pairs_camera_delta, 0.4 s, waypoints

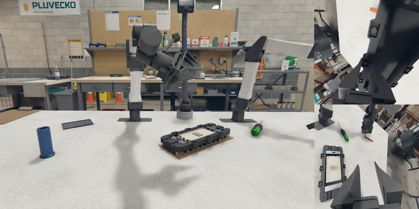R 131 -109 567, 88 47 8, 33 -49 -80, 42. L 755 7 628, 41 85 -33, -13 41 90, 23. Camera 312, 0 -98 -22

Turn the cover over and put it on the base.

R: position x=+9 y=+6 z=+2 rotation rx=+0.9 ry=+0.6 rz=-0.5 grip=-1 | L: position x=-86 y=-6 z=-108 rotation rx=-17.5 ry=+19.4 rz=-0.4 grip=-10
